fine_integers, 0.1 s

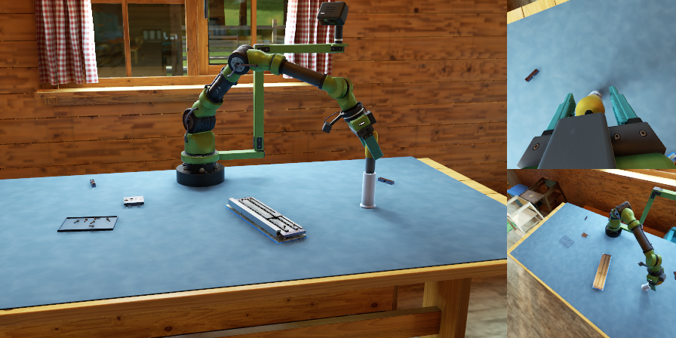R 378 478 173, 8 50 -86, 99 -15 1, 66. Camera 1844 -194 570, -94 20 -28, 20 98 0
37805,47752,17320,-20806,-17959,-5673,6551

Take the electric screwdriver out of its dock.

37805,47752,17320,-20804,-17963,-5680,2551
